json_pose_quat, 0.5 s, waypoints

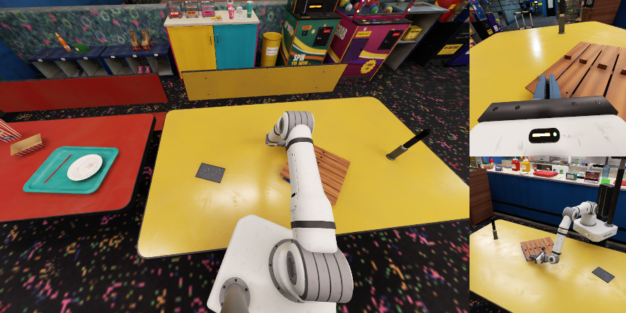R 723 14 44, 43 -86 -26, -90 -44 -1, 6. Base. Head 22 55. Camera -10 178 785, 53 22 -82, 38 -92 0
{"arm": {"position": [0.723, 0.014, 0.044], "rotation": [0.318, 0.673, -0.421, 0.519], "gripper": 0.006}, "base": [0.000, 0.000, 0.000], "head": [0.391, 0.959]}

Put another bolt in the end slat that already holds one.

{"arm": {"position": [0.723, 0.014, 0.043], "rotation": [0.316, 0.675, -0.422, 0.516], "gripper": 0.021}, "head": [0.390, 0.958]}
